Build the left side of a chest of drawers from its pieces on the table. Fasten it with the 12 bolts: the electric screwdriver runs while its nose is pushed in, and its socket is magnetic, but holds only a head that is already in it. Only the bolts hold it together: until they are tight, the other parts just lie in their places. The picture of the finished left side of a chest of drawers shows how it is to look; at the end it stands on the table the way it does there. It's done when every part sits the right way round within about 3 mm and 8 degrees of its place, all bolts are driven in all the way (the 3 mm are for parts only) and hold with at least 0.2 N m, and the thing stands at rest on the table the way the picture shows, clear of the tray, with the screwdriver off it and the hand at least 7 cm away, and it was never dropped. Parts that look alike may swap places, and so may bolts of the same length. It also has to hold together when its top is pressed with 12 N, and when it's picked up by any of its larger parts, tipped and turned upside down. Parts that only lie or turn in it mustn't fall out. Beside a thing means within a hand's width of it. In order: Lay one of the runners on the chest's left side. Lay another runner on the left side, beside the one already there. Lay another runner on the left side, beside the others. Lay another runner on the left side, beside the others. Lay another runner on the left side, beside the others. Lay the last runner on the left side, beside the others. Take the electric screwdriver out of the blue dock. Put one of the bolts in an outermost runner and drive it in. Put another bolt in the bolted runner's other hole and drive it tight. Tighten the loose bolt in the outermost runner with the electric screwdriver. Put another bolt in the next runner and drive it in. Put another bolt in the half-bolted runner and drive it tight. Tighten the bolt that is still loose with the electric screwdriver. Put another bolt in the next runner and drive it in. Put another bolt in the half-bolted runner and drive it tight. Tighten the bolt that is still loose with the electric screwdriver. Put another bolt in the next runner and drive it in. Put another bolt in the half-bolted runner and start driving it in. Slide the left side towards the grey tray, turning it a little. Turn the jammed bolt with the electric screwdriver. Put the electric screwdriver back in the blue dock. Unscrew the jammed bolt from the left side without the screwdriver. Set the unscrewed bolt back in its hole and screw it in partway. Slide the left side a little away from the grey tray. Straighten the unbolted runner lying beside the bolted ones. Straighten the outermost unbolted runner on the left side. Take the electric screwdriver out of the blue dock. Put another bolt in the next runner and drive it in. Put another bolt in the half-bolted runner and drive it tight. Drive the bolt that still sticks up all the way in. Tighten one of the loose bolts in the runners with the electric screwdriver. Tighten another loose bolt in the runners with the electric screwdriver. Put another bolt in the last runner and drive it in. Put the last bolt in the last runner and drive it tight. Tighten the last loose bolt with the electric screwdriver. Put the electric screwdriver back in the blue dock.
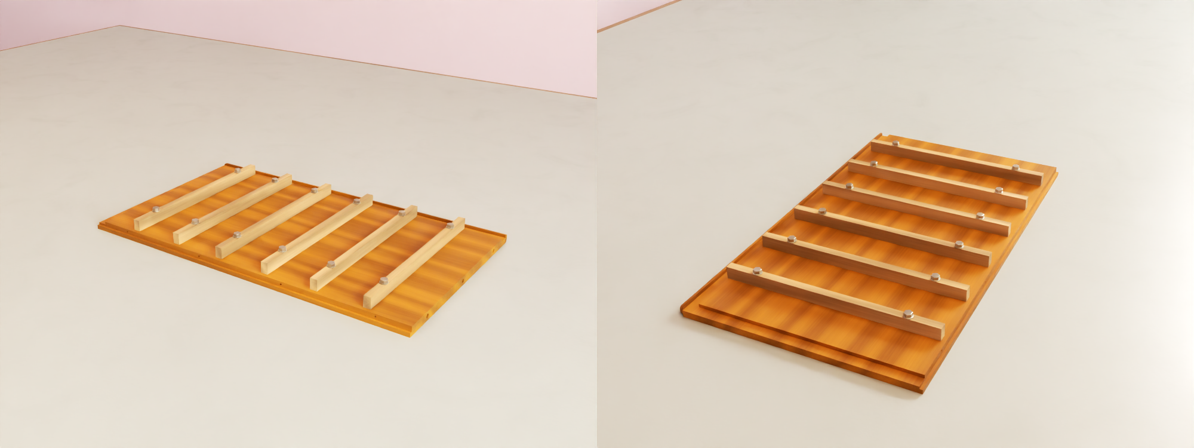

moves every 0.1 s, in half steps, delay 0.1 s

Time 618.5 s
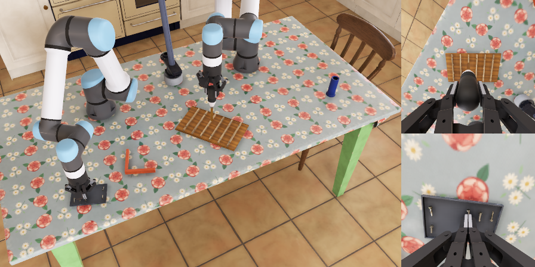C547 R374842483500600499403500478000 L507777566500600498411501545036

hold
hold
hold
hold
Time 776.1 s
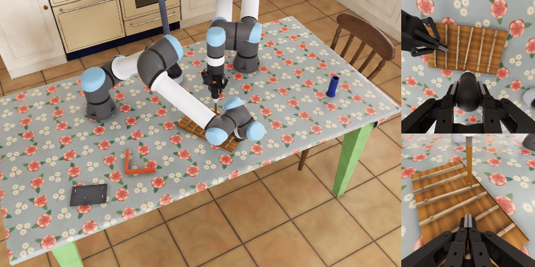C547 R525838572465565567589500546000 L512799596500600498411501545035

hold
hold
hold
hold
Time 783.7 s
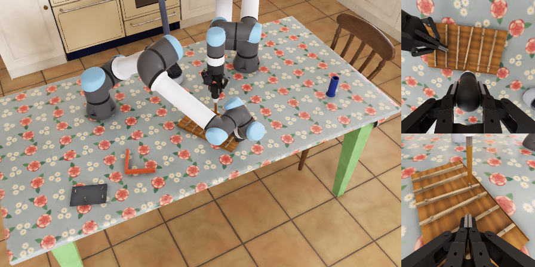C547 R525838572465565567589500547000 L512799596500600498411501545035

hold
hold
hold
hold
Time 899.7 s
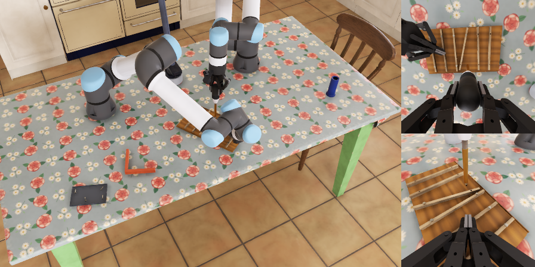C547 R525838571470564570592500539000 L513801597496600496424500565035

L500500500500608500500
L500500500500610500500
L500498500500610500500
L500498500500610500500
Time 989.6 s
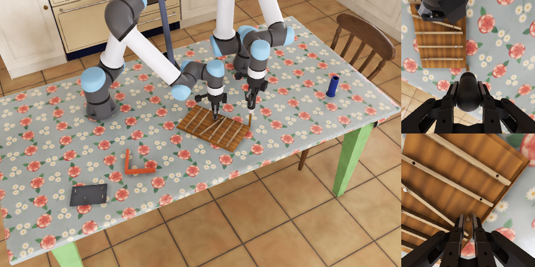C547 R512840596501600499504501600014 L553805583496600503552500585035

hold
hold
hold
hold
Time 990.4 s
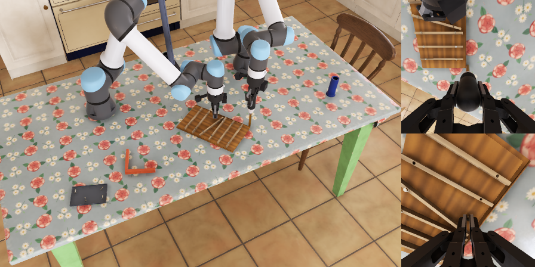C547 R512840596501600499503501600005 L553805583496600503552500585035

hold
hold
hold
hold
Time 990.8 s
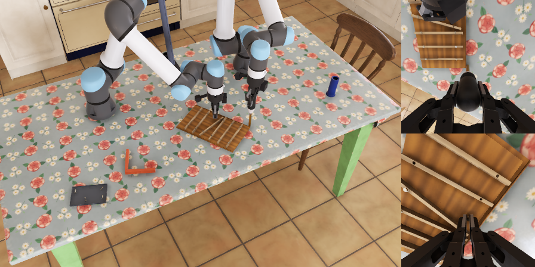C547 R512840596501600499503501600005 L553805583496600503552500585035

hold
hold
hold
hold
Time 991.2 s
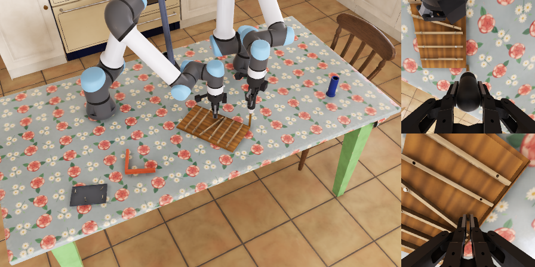C547 R512840596501600499503501600005 L553805583496600503552500585035

hold
hold
R500500500500500500500
R500500500500490500500
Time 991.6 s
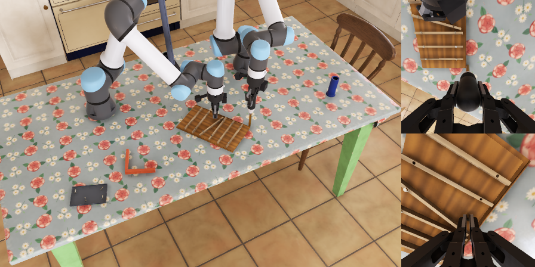C547 R512840596501600499503501600005 L553805583496600503552500585035

R500500500500478500500
R500500500500472500500
R500500500500470500500
R500500500500470500500
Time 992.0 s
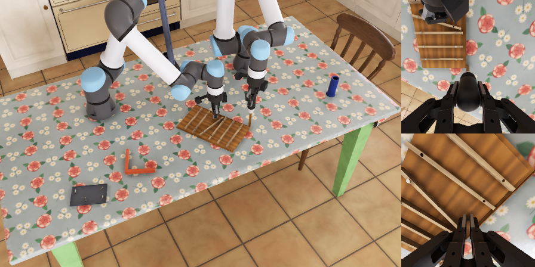C547 R512840596501600500487501599004 L553805583496600503552500585035

R500500500500470500500
R500500500500468500500
R500502500500468500500
R500502500500470500500
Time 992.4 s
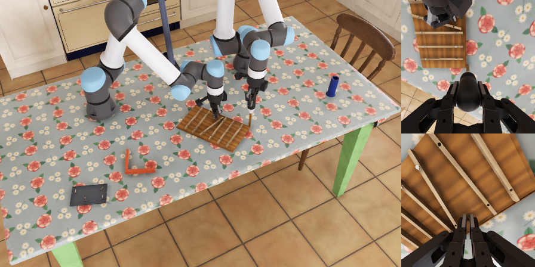C547 R512839596502600500464501593005 L553805583496600503552500585035

R500500500499470502500 L500500500
R500500500499470502500
R500500500500470500500
R500500500500468500500
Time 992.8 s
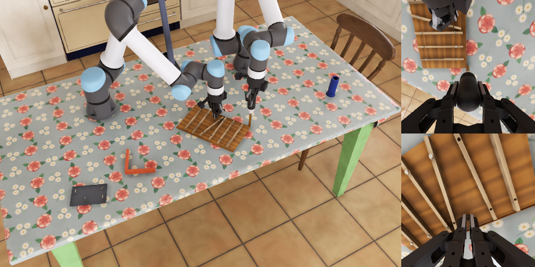C547 R512839596501600500444500583005 L553806583496600503552500585035

R500500500500468500500
R500500500500502500500
hold
hold
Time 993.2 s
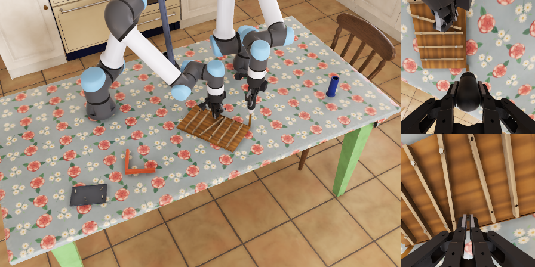C547 R512839596501600500437501578005 L553805583496600503552500585035

hold
hold
R500500500500500500514
R500500500500500500507
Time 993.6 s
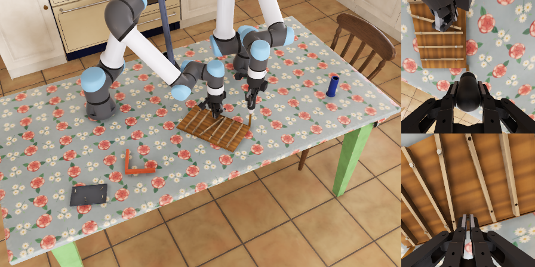C547 R512839596501600500437501578006 L553805583496600503552500585035

hold
hold
hold
hold
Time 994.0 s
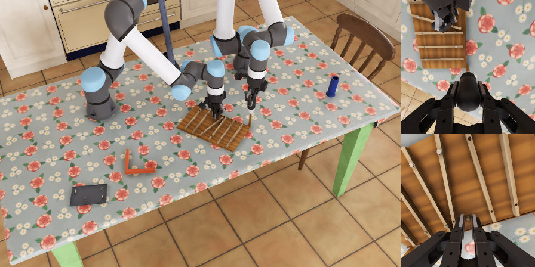C547 R512839596501600500437501578013 L553805583496600503552500585035

hold
hold
hold
hold
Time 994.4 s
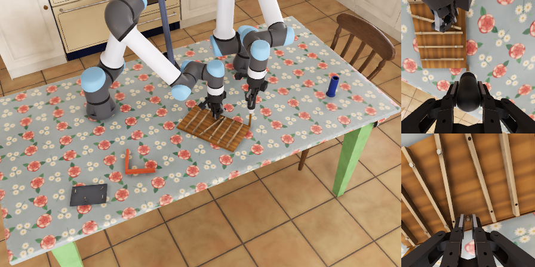C547 R512839596501600500437501578013 L553805583496600503552500585035

hold
hold
hold
hold
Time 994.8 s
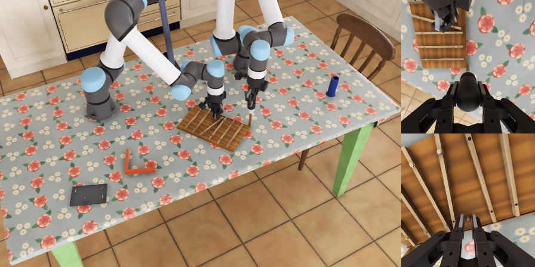C547 R512839596501600500437501578013 L553805583496600503552500585035

hold
hold
hold
hold
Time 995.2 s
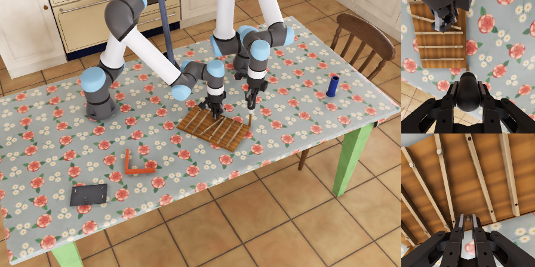C547 R512839596501600500437501578013 L553805583496600503552500585035

R500500500500514500500
R500500500500536500500
R500500500500550500500
R500500500500552500500
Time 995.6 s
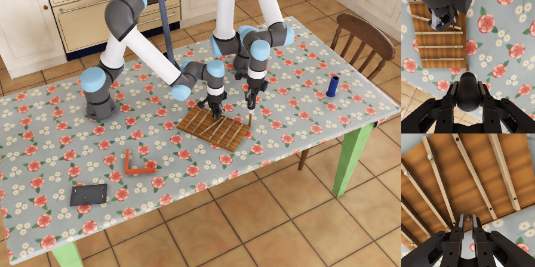C547 R512839596501600500452500588013 L553805583496600503552500585035

R500500500500552500500
R500500500500554500500
R502500501500552500500
R502500501500552500500
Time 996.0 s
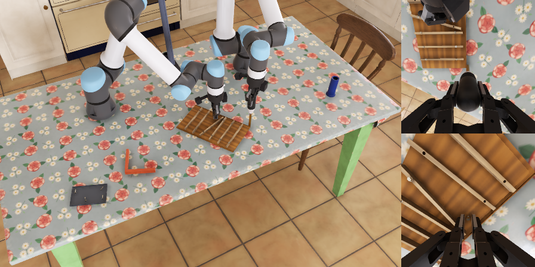C547 R512839596501600500491500600013 L553805583496600503552500585035

R499500502500554500500
R499500502500552500500
R500500500500552500500
R500500500500552500500
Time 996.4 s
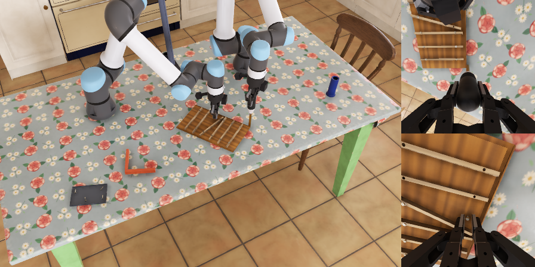C547 R513839596501600500531500595013 L553805583496600503552500585035

R500500500500538500500
R500500500500516500500
R500500500500504500500
hold
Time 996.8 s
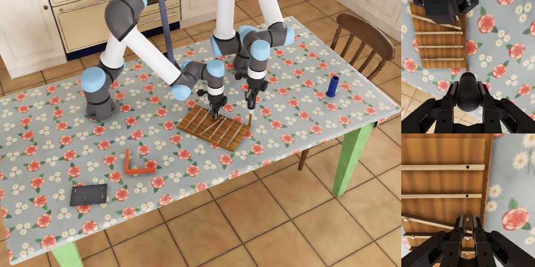C547 R513840596501600499552500586013 L553805583496600503552500585035

hold
hold
hold
hold
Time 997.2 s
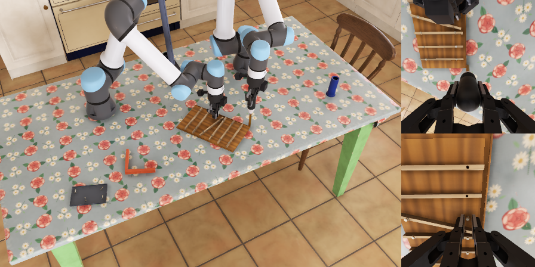C547 R513840596501600500552500586013 L553805583496600503552500585035

hold
hold
hold
R500500500500500500487
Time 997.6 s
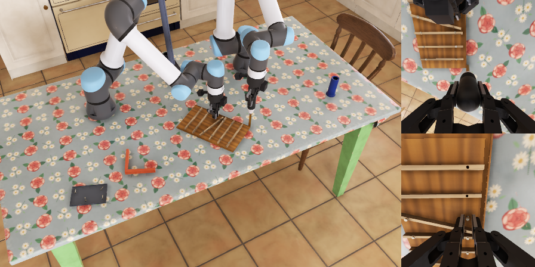C547 R513840596501600500552500586013 L553805583496600503552500585035

hold
R500500500
hold
hold
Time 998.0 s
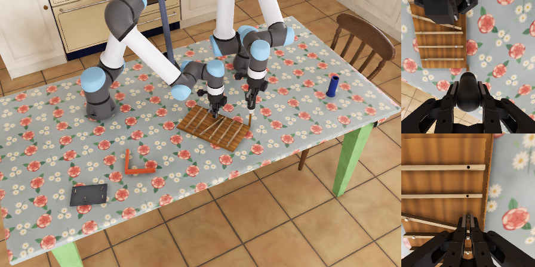C547 R513839596501600499552500586004 L553805583497600503552500585035

hold
hold
hold
hold
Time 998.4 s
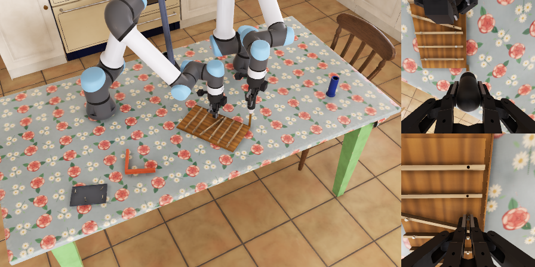C547 R513839596501600499552500586004 L553805583497600503552499585035

hold
hold
hold
hold
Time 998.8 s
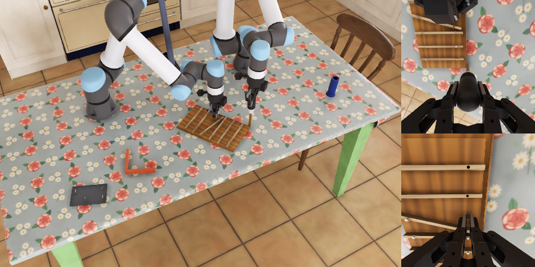C547 R513839596501600499552500586004 L553805583497600503552499585035

hold
hold
hold
hold
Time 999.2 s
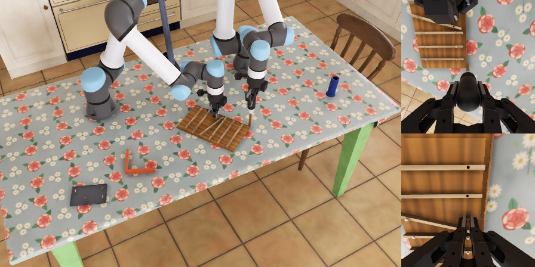C547 R513839596501600500552500586004 L553805583497600503552499585035

hold
hold
hold
hold
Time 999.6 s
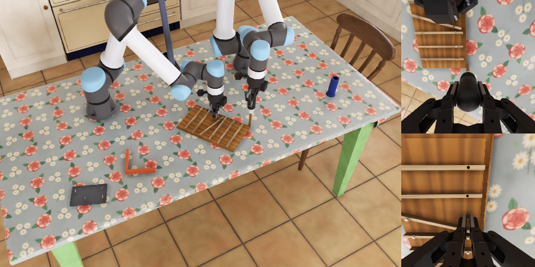C547 R513839596501600500552500586004 L553805583497600503552499585035

hold
hold
hold
hold
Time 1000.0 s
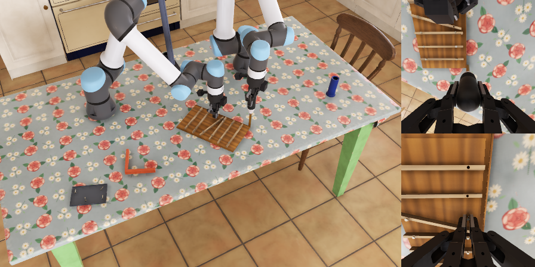C547 R513839596501600499552500586004 L553805583497600503552499585035

hold
hold
hold
hold
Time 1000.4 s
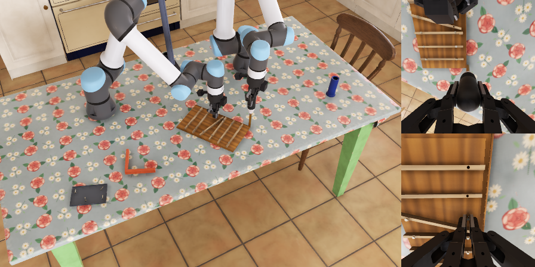C547 R513839596501600500552500586004 L553805583497600503552499585035

R500500500500496500500
R500500500500488500500
R500500500500480500500
R500500500500478500500
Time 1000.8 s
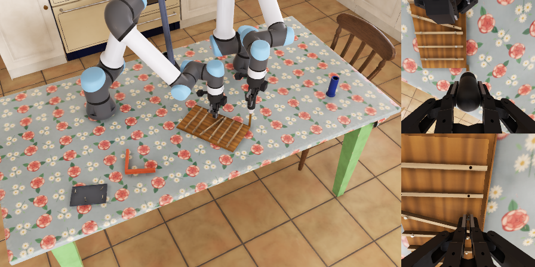C547 R512839596501600500547500588004 L553805583497600503552499585035

R500500500500478500500
R500500500500478500500
R500500500500478500500
R500500500500478500500
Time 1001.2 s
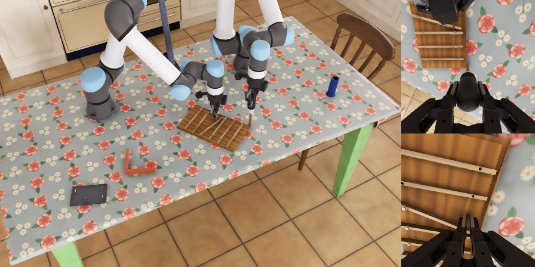C547 R512839596501600500532500595005 L553805583497600503552499585035

R500500500500478500500
R500500500500478500500
R500500500500478500500
R500500500500478500500
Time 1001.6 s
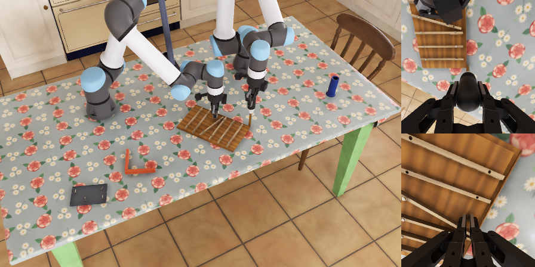C547 R512839596502600500516500599005 L553805583497600503552499585035

R500500500500478500500
R500500500500478500500
R500500500500478500500
R500500500500480500500
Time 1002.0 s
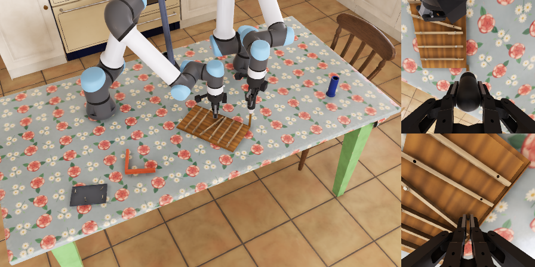C547 R512839596502600500499500600005 L553805583497600503552499585035

R500500500500480500500
R500500500500478500500
R500500500500478500500
R500500500499478502500
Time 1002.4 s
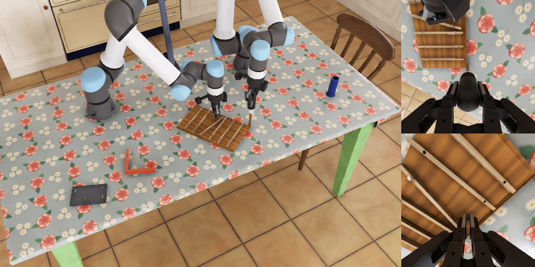C547 R512839596502600500483500598005 L553805583497600503552499585035

R500500500499480502500
R500500500500480500500
R500500500500478500500
R500500500500478500500
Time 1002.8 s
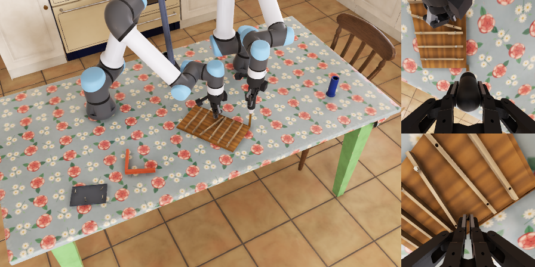C547 R512839596501600500467500594004 L553805583497600503552499585035

R500500500500484500500
hold
hold
hold
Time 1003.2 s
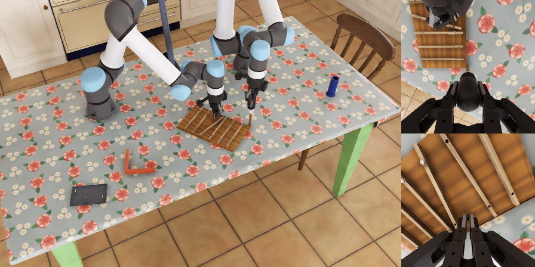C547 R512839596501600500458500591004 L553805583497600503552499585035

hold
R500500500500500500514
R500500500500500500507
hold
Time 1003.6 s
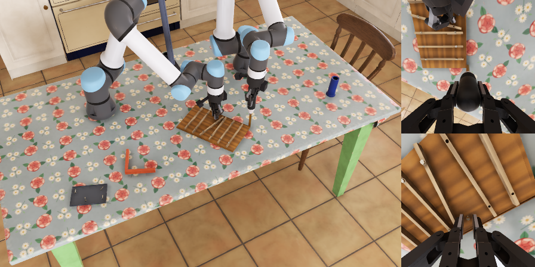C547 R512839596501600500458500591020 L553805583496600503552500585035

hold
hold
hold
hold
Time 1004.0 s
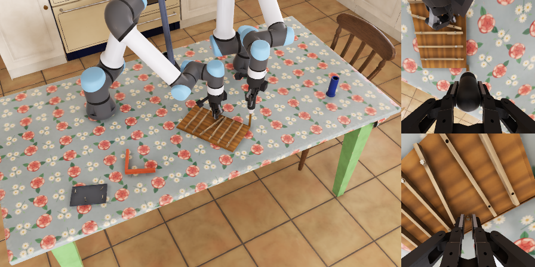C547 R512839596501600500458500591013 L553805583496600503552500585035

hold
hold
hold
hold
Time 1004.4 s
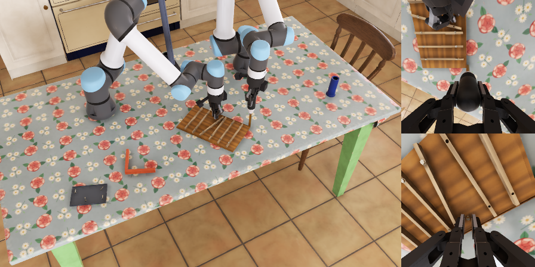C547 R512839596501600500458500591013 L553805583496600503552500585035

hold
hold
hold
hold
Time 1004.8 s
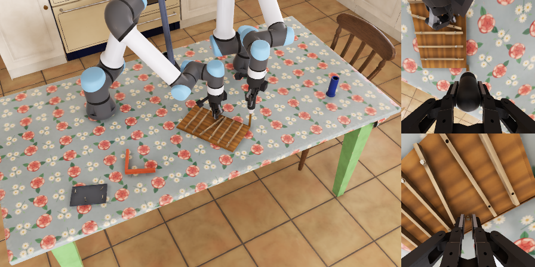C547 R512839596501600500458500591013 L553805583496600503552500585035

hold
hold
hold
hold
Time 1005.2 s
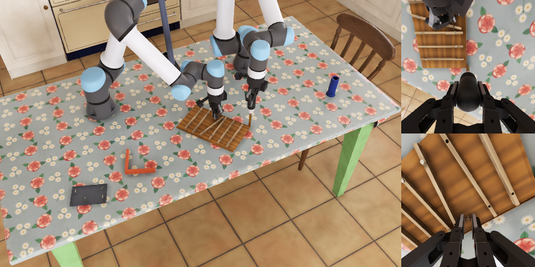C547 R512839596501600500458500591013 L553805583496600503552500585035

hold
hold
hold
hold
